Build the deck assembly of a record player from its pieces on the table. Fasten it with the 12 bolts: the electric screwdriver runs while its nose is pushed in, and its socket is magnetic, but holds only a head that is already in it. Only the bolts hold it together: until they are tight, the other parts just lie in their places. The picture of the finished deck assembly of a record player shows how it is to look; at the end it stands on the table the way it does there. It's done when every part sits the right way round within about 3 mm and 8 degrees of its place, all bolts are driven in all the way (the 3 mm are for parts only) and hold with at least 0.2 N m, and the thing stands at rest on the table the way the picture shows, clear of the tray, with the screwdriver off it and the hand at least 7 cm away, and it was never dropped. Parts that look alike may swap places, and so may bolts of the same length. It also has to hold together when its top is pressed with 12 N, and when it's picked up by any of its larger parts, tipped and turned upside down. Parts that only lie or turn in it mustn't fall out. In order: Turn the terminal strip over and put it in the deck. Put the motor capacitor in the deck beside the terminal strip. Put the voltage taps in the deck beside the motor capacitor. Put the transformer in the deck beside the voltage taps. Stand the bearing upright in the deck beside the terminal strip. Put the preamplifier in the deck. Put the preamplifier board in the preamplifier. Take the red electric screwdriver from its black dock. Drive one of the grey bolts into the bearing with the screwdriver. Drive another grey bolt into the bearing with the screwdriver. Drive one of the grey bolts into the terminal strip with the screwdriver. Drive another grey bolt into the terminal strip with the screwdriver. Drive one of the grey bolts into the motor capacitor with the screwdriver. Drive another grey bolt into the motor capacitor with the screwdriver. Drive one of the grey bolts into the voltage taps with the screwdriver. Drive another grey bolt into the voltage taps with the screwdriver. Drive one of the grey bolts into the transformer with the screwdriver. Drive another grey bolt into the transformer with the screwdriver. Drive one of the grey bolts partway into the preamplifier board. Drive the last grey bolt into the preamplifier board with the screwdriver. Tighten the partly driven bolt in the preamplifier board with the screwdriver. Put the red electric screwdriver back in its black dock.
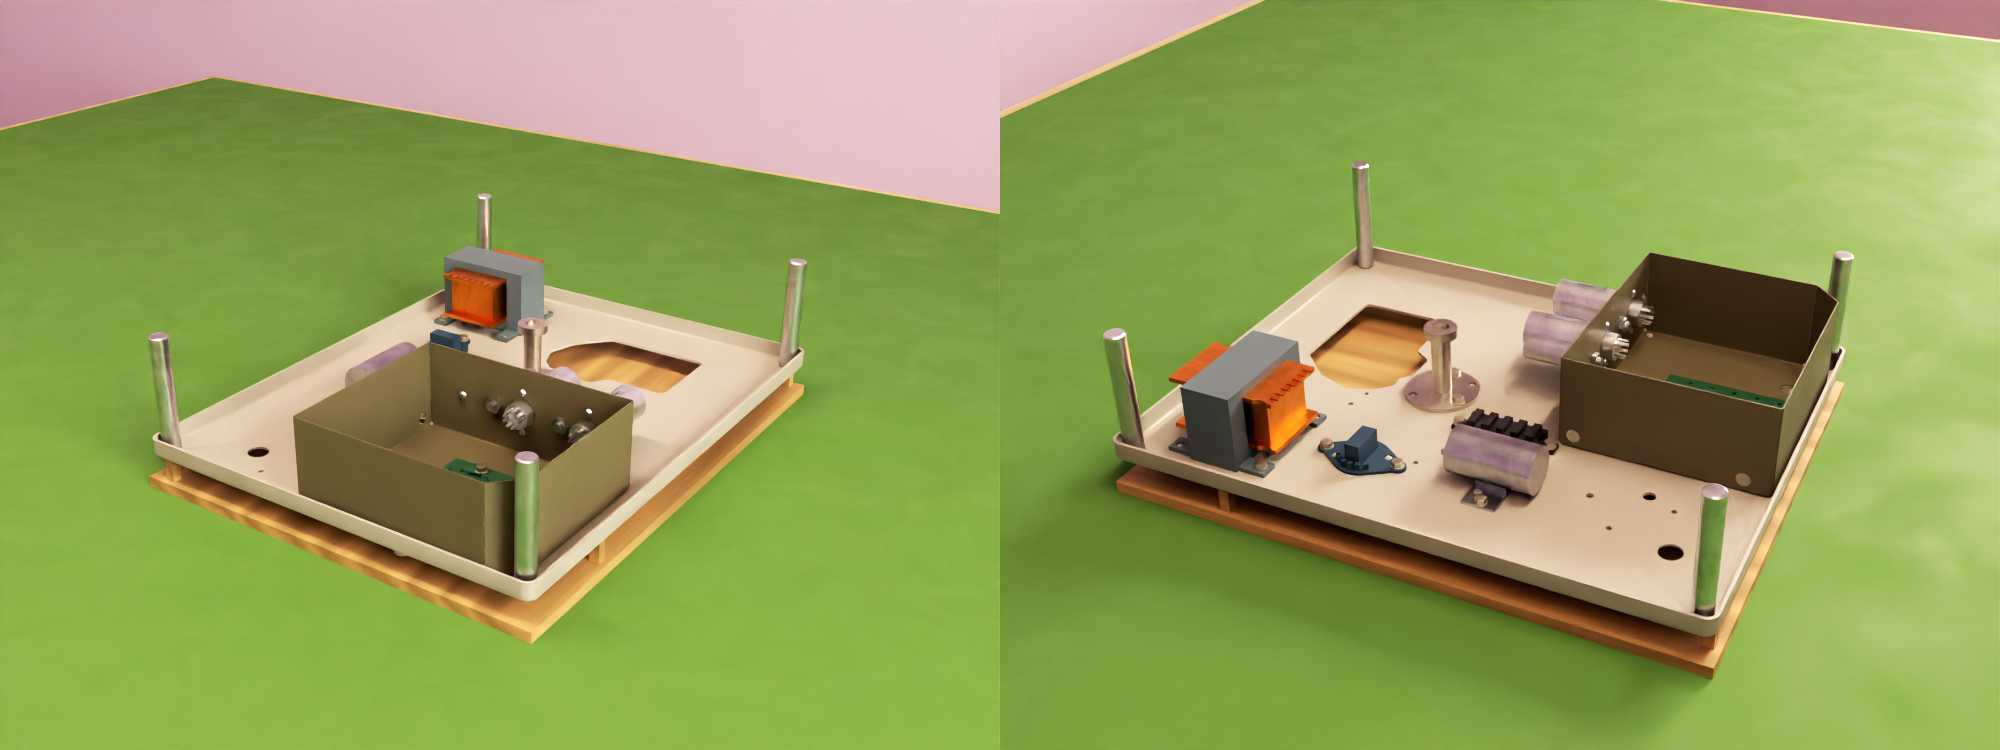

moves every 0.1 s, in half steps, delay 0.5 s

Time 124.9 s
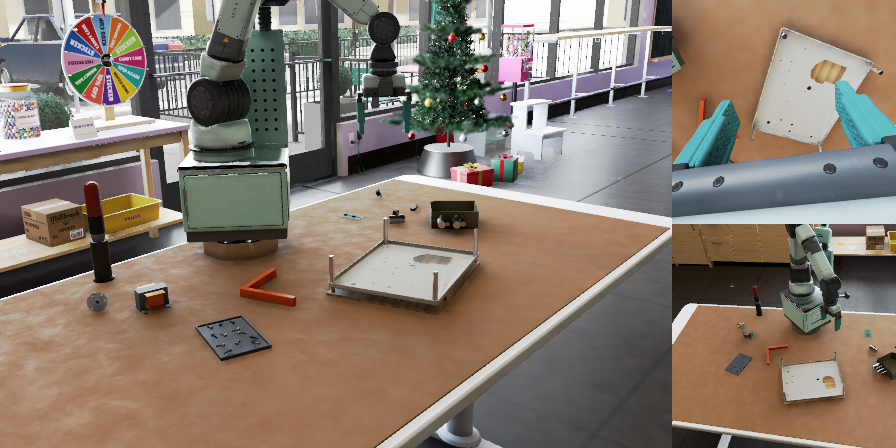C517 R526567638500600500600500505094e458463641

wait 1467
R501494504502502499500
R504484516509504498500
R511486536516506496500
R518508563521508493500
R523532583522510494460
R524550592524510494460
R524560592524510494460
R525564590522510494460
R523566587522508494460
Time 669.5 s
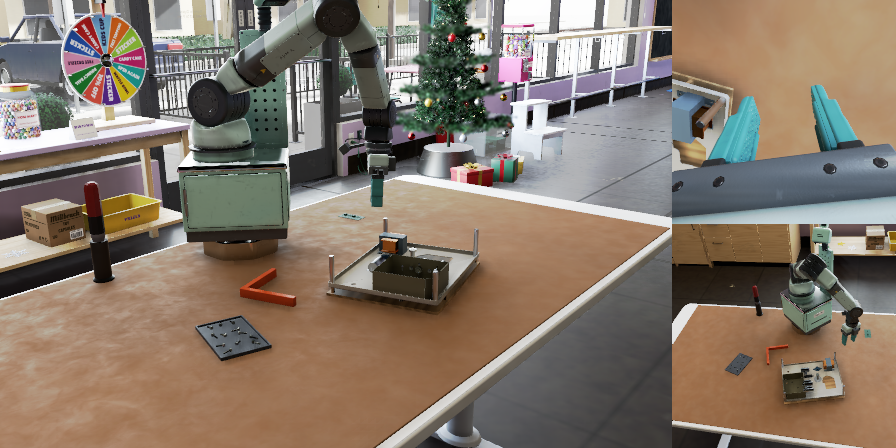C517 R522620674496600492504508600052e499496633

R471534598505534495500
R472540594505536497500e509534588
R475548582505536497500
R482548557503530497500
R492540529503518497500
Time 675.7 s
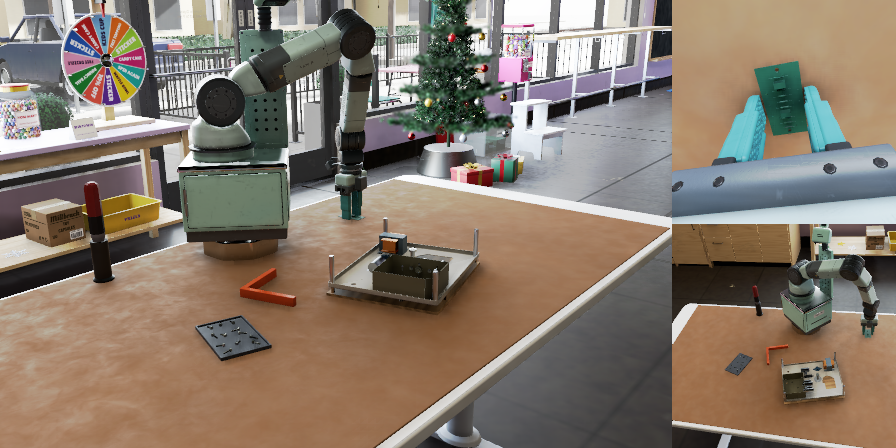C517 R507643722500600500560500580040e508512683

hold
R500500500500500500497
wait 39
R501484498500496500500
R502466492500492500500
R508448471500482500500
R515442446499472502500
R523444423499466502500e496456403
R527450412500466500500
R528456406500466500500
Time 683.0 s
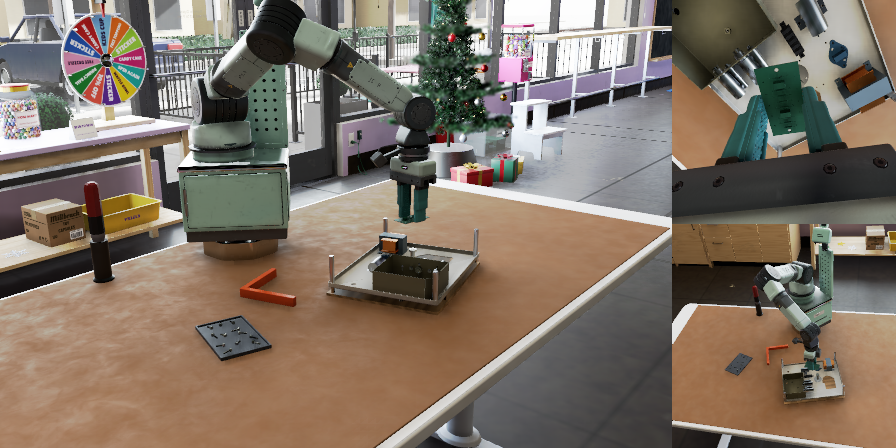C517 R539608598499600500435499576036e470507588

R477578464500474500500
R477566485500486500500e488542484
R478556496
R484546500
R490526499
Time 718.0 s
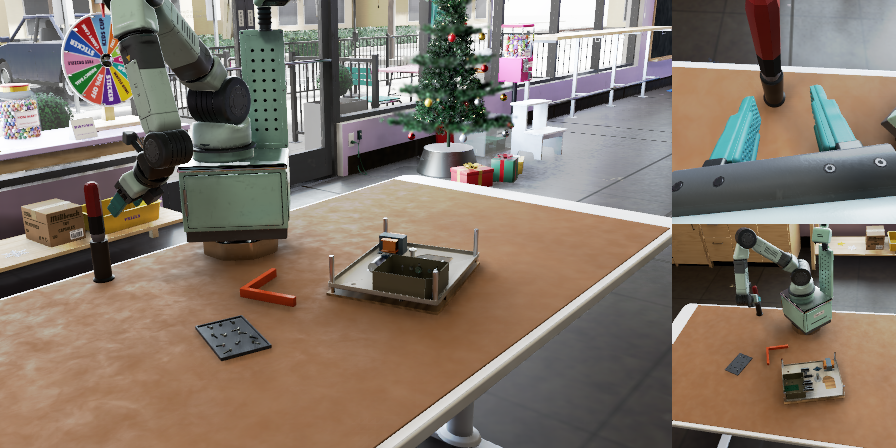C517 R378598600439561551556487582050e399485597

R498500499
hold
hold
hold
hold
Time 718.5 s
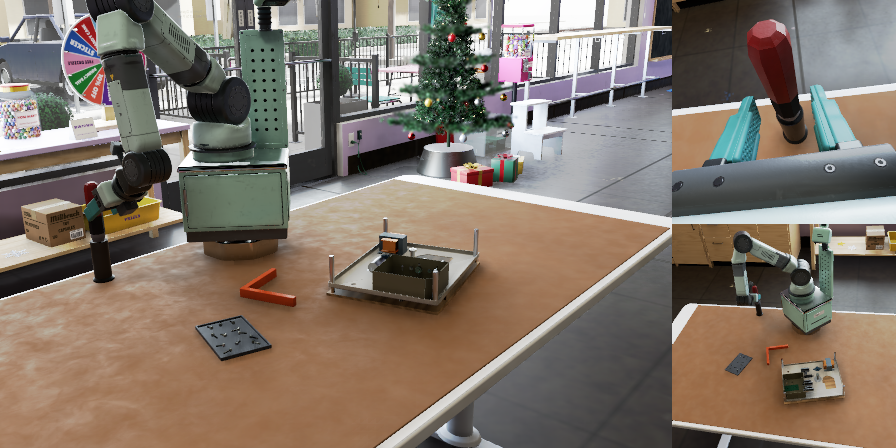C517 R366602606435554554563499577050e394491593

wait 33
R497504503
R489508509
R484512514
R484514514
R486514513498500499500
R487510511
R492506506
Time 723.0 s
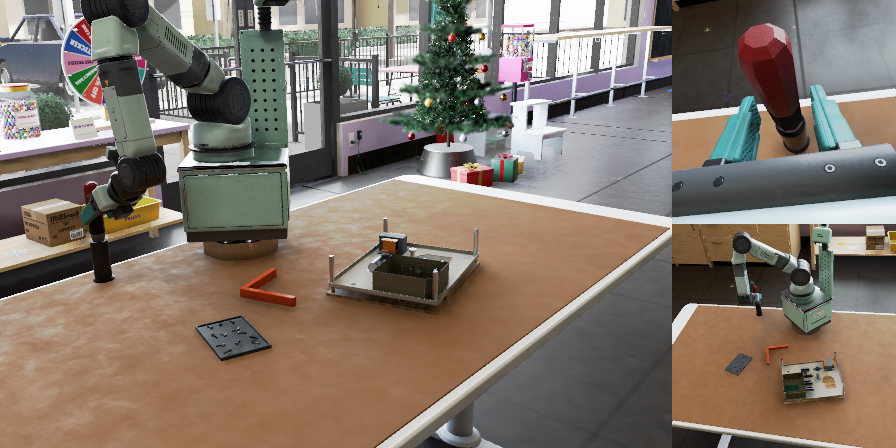C517 R362605609435555553563500577050e391493593

R500500500500500500467
hold
hold
hold
hold
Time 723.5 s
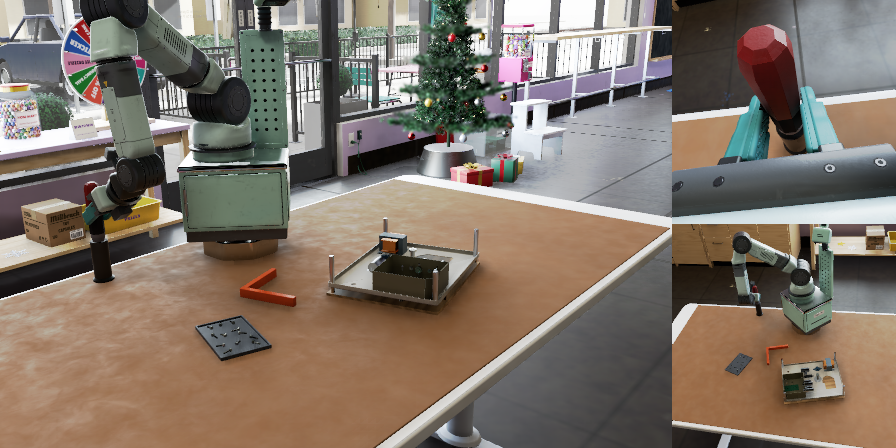C517 R361606609435555553563500578031e391494593

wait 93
R500488500e495492509
R500468500
R498444499
R498430499
R500424500
R500422500
R503426503497502503500
R507430506489504503500
R516444500480504505500
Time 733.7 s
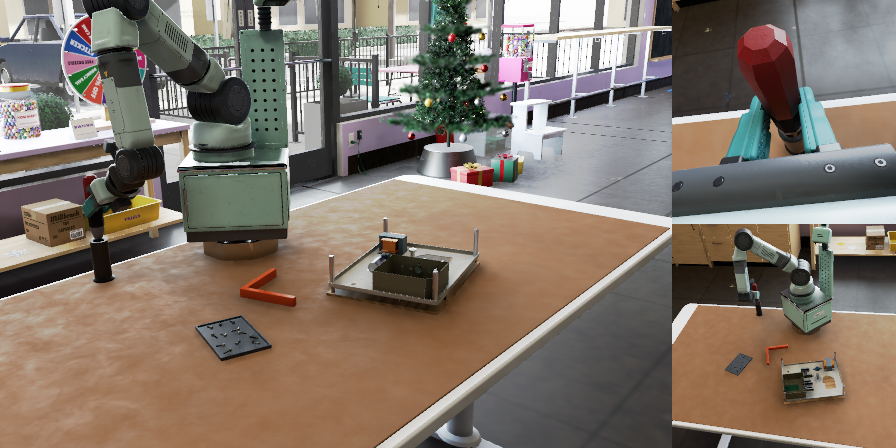C517 R361600609435555553563500578031e392488597

R530456488471506507500
R543468472467510507500
R552478463465510507500
R560488456463510506500
R566496456463512506500
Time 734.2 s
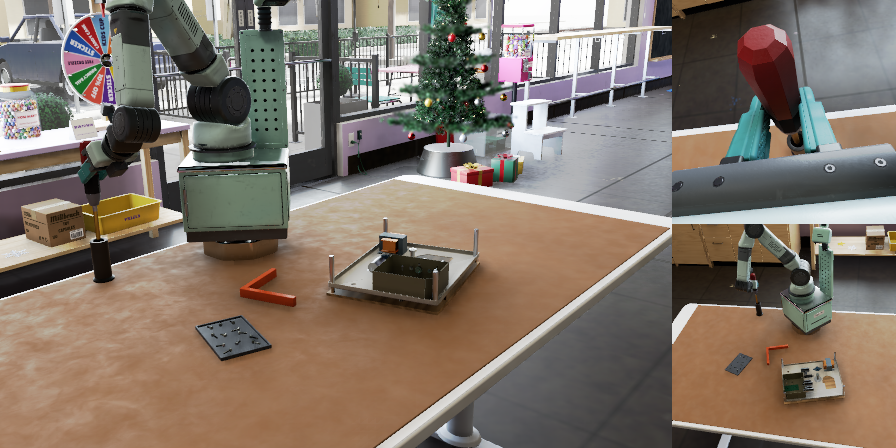C517 R362581610435556552564503577031e400473612

R570506457463512504500
R576512457464512502500e520498495
R581516462464512502500
R589518464465512501500
R595522466465512501500
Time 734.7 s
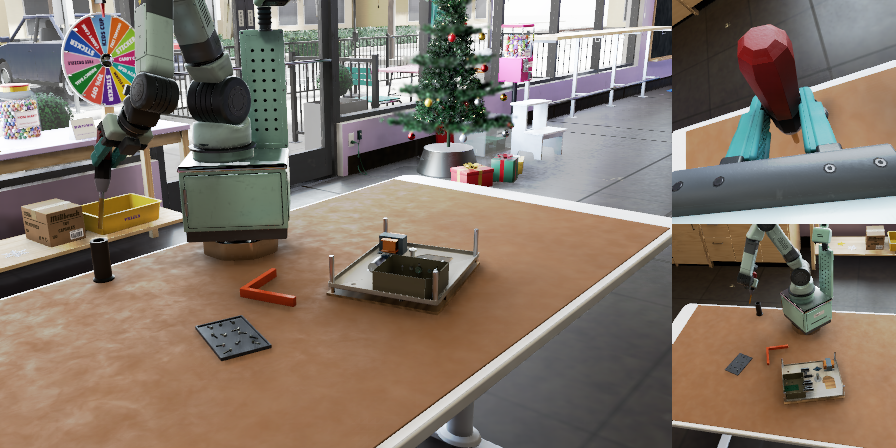C517 R373573603435566538569529567031e411465623

R598526467465514501500
R600530470465514499500
R603532473465512499500
R604532477466512497500e538522459
R603534479466514497500
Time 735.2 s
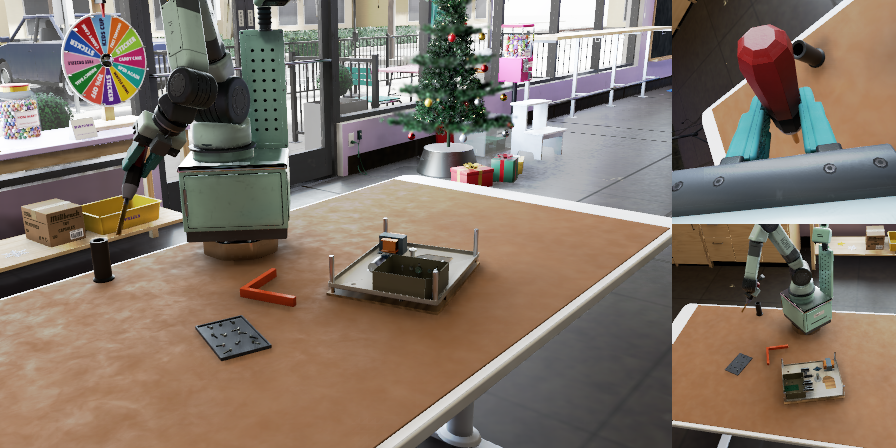C517 R394576592436574522574550546031e418464621

R603534481468514495500
R603534481468512495500
R605536481468512495500
R603536481469514493500
R600534478467514493500
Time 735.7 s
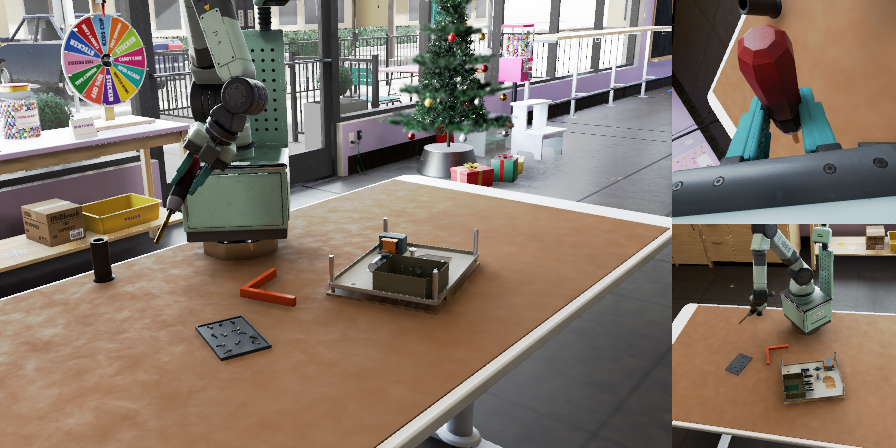C517 R420584584438579504578560519031e427468612

R594534476467512493500e565540474
R584532475471510494500
R558522479479508494500
R533512484487506496500
R514504494
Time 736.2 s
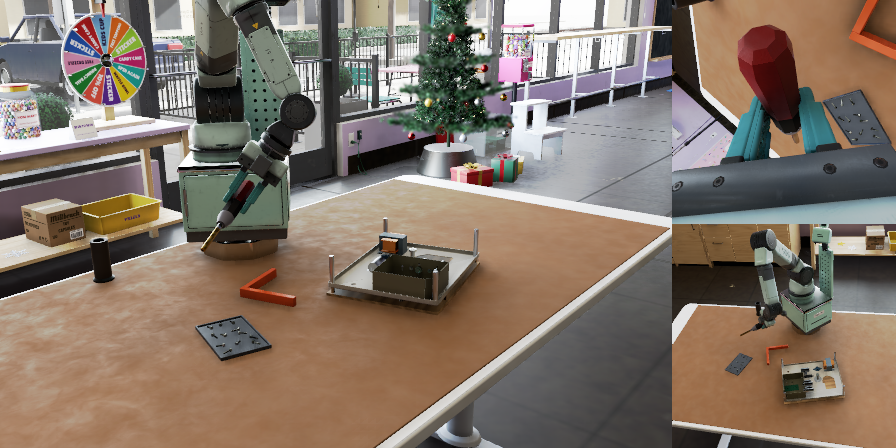C517 R447594579441580489581558492031e443477602

R502500499
hold
hold
hold
hold
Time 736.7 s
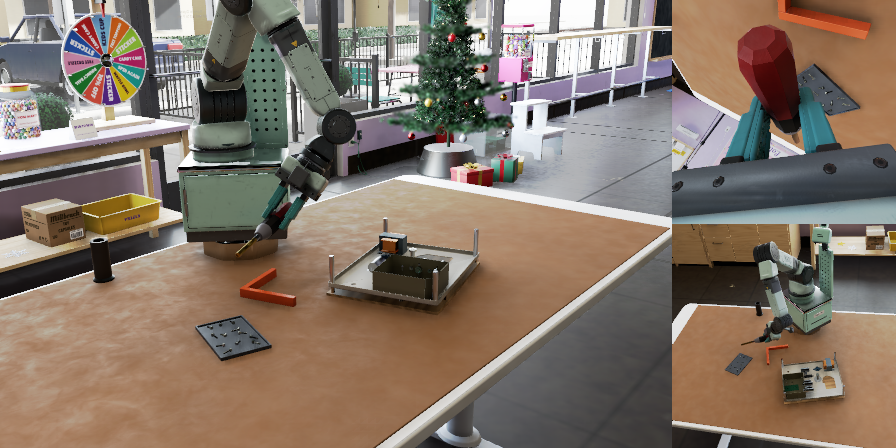C517 R466601573444579476582550473031e456485597

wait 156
R503490497
R506482493
R515492483502504501500
R523516471506506500500
R532540459510512501500
R539554451512516501500
R542560445516520502500
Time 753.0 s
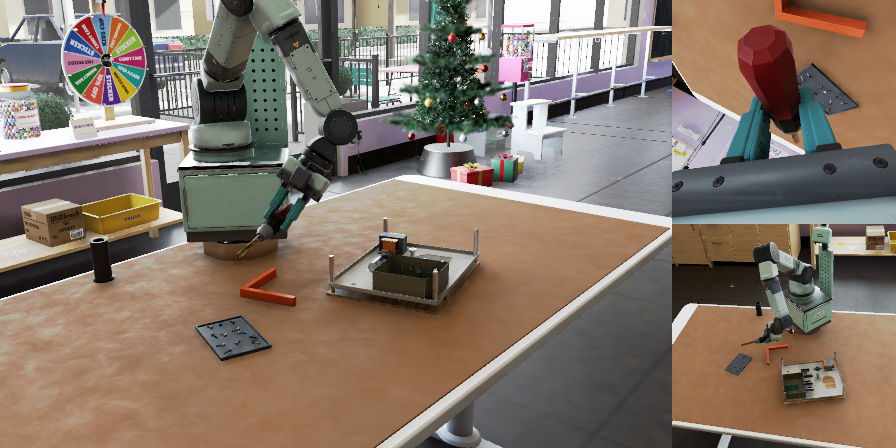C517 R466601573444579476582550472031e457485597

R540560445518522503500
R539556442520526503500
R534552443519526505500e517616455
R526548443519524505500
R516542448519522507500
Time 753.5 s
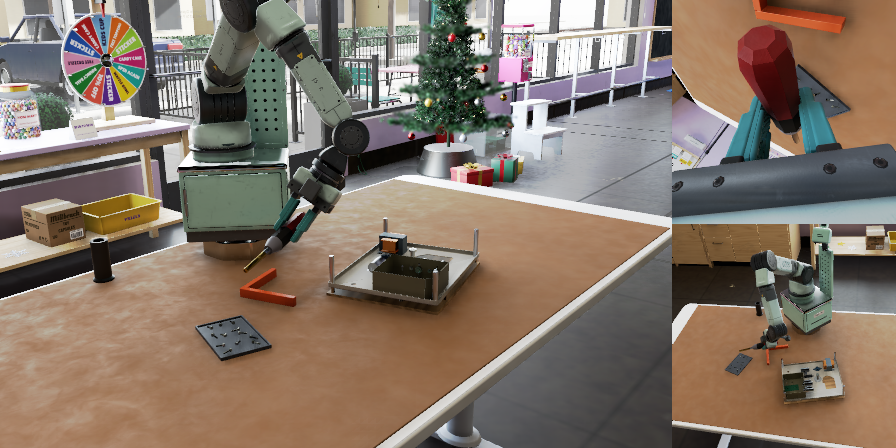C517 R472607565442580486579552469031e459495590

R510532457515518506500
R502522471509512505500
R498512483
hold
hold
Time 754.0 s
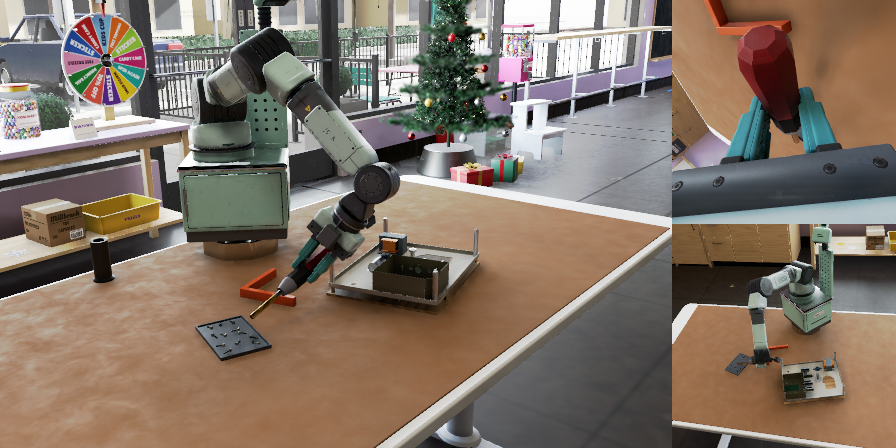C517 R481621550439578514570561463031e465523577

hold
hold
hold
hold
hold
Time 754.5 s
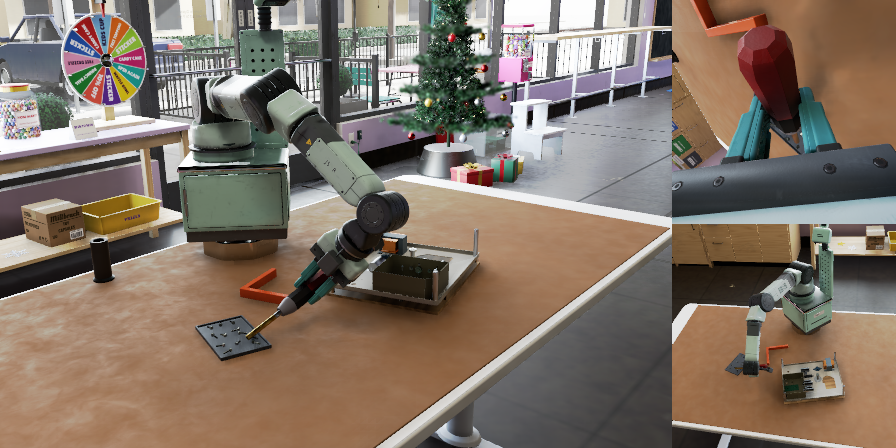C517 R482627544439574526564566461031e468539576

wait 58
R497500497
R493502490
R487502486
R485504487
R485506487
R487506488
R488504490
R490504493
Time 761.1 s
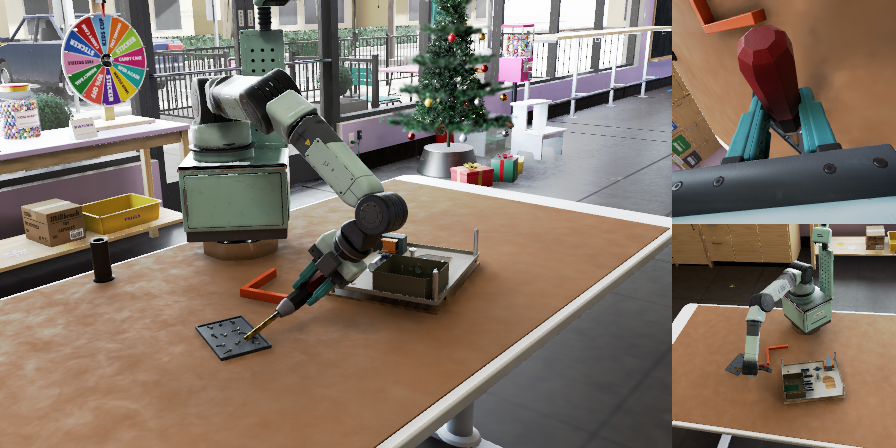C517 R481627542439575526564566461031e467540575

R491502493
R493500494
R495500496
R497500497
R495500496
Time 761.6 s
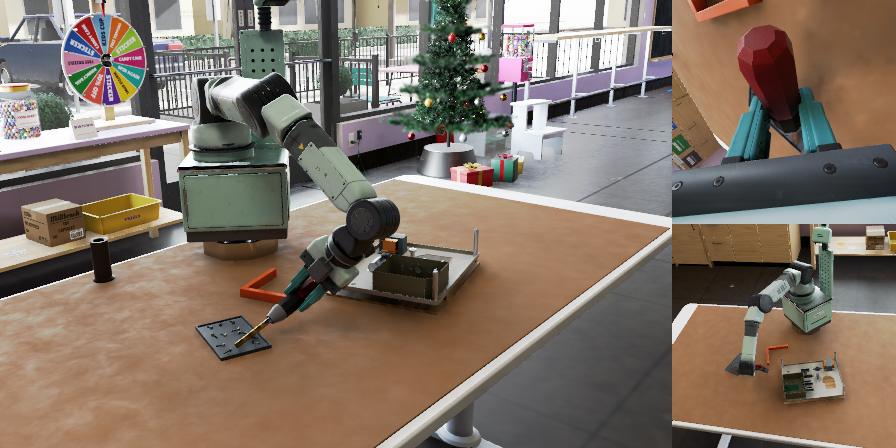C517 R477629539438575526564566461031e466541574

R493500494
R493498494
R493496494
R493494494
hold
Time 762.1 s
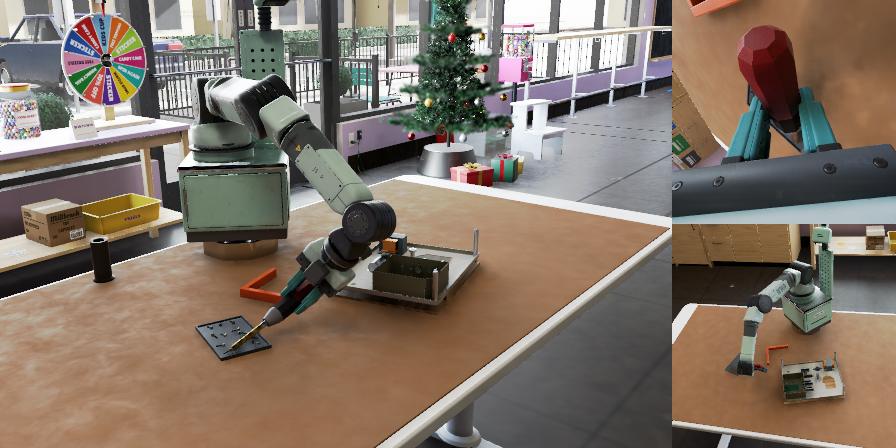C517 R476629538438575526564566461031e465542574

R497496497
R499500498
hold
R499502498499500502500
R498502499
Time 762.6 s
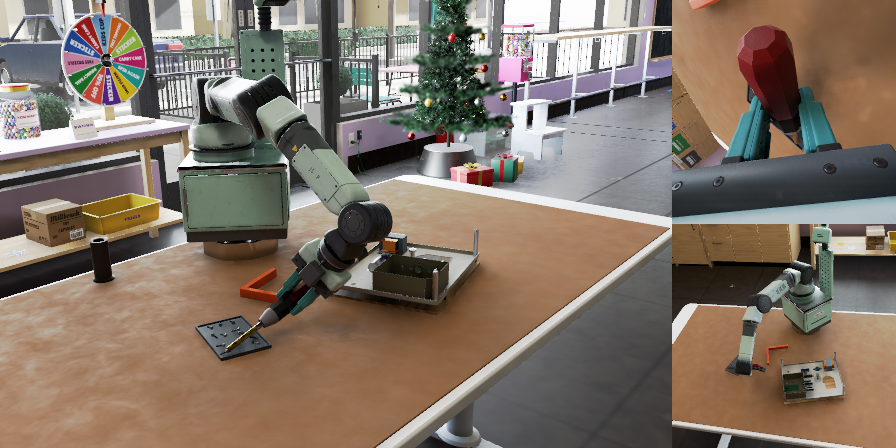C517 R474629537439575526564566461031e464542574

hold
R498500499
hold
hold
R498498499
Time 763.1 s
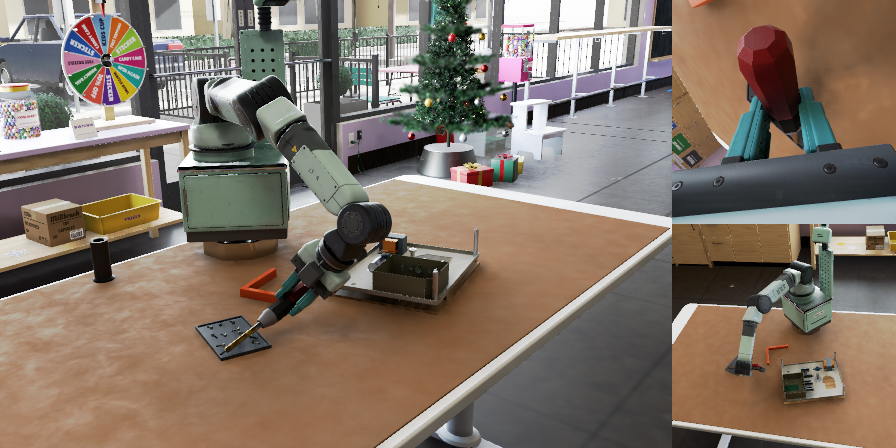C517 R473629536438574526564567461031e464542574

R498496499
hold
hold
R504496501
R507494506
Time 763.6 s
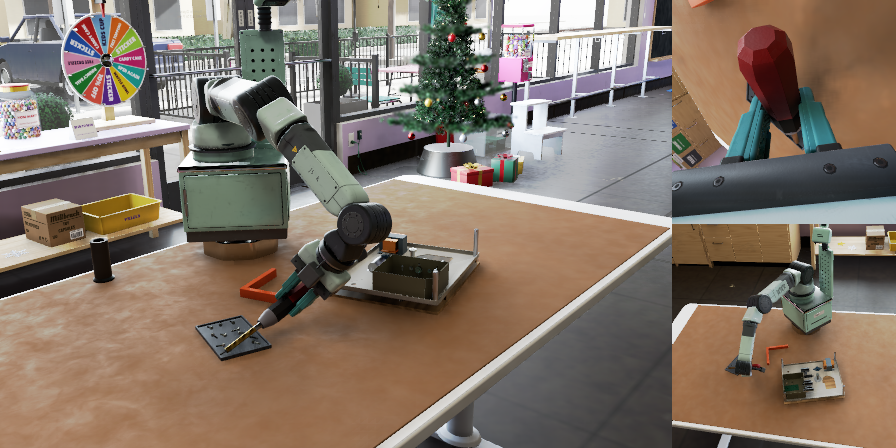C517 R473629537438574526564567461031e464543574

R512492510
R517492515
R522490519
R520488516
R517488513
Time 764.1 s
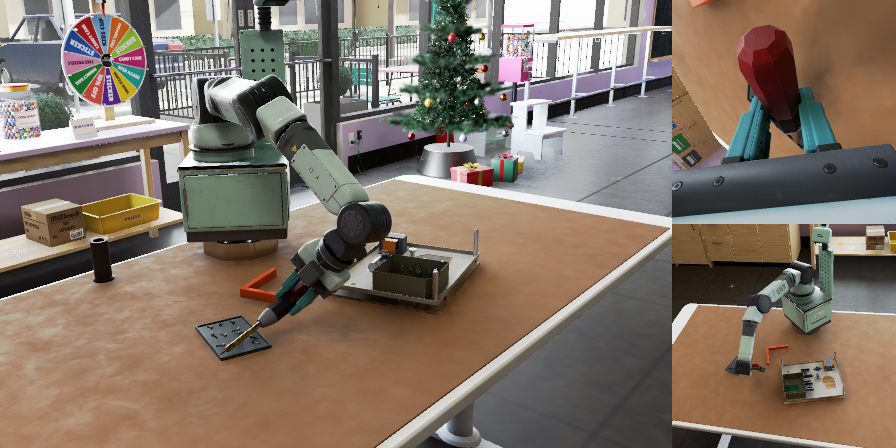C517 R473629537438574526564566461031e464542574

R512492510
hold
hold
R500498500
hold
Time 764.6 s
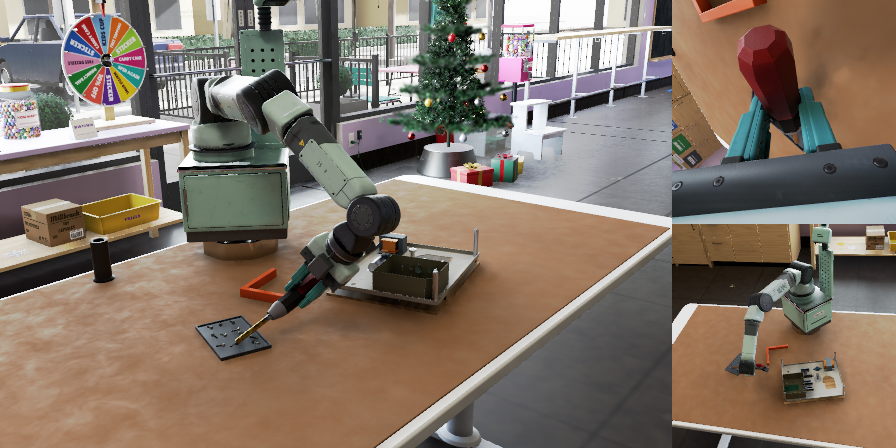C517 R478627540438574526564566461031e466540575

hold
hold
hold
hold
hold
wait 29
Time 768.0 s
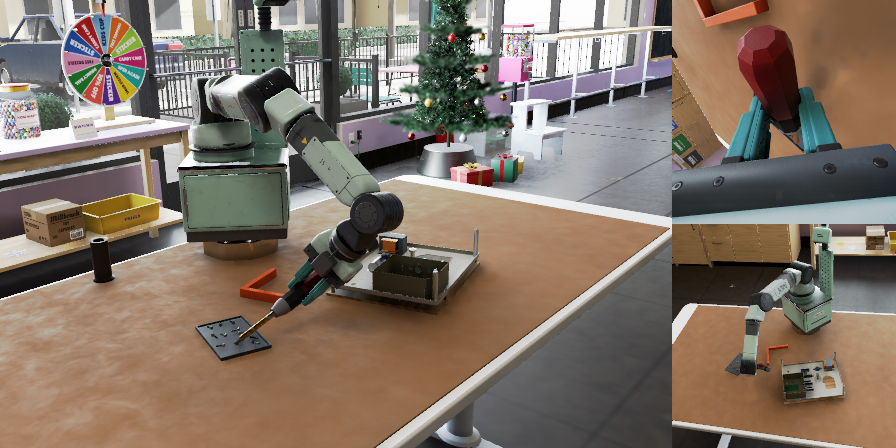C517 R479626541438574526564566461031e467539575

hold
hold
hold
hold
hold
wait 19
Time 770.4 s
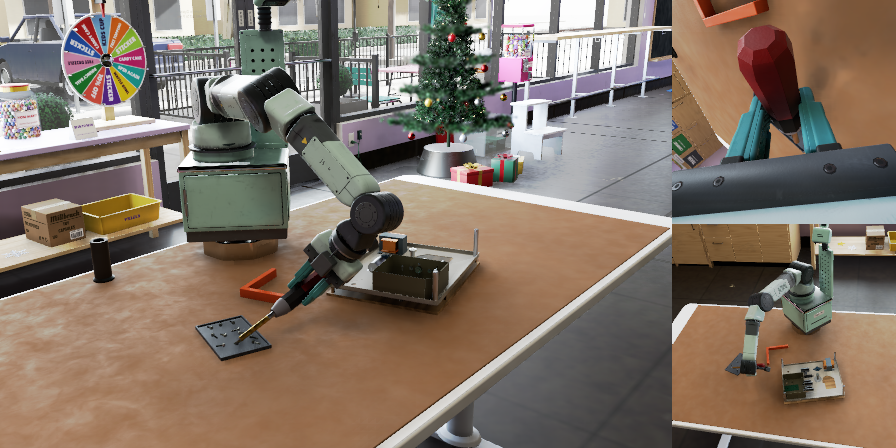C517 R479626541438574526564566461031e467539575

hold
hold
hold
hold
hold
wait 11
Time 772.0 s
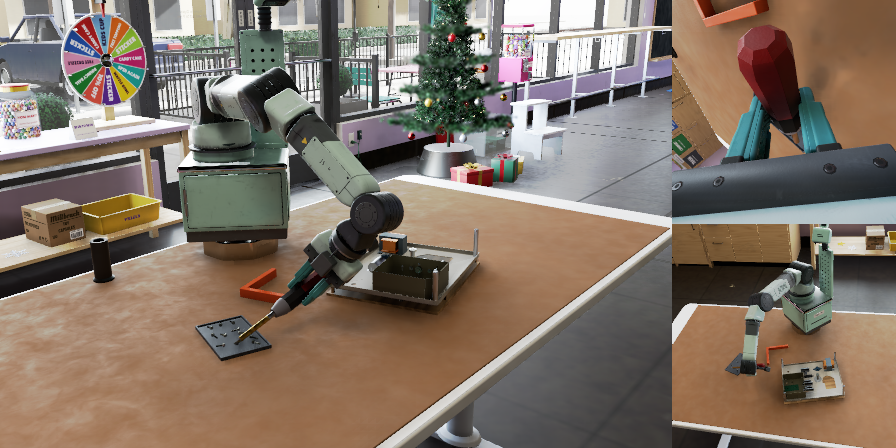C517 R479626541438574526564566461031e467539575

hold
R502490501502500501500
R505470504505500497500
R512446508510500493500
R530426521516498488500e485458500
R551416535521498483500
R562420546524496482500
R565426551523498484500
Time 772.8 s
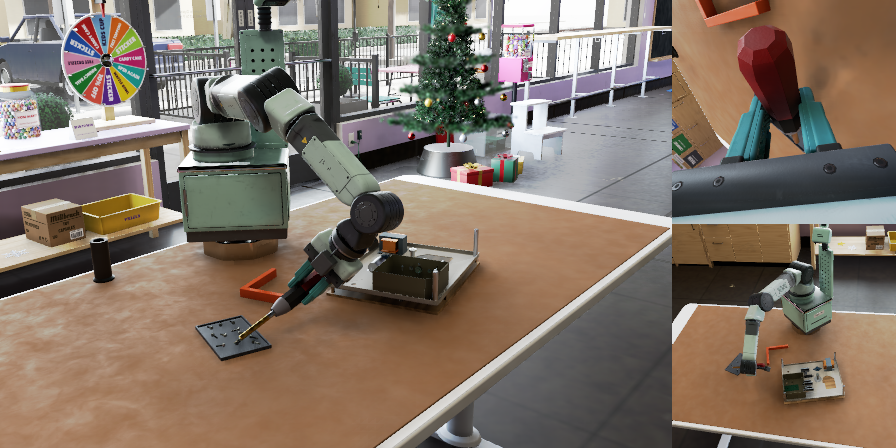C517 R479625542438574526564567462031e467539575

R568434554521498483500
R570438555521498483500
R568446554521496483500
R572448555522496481500
R569454552519498483500
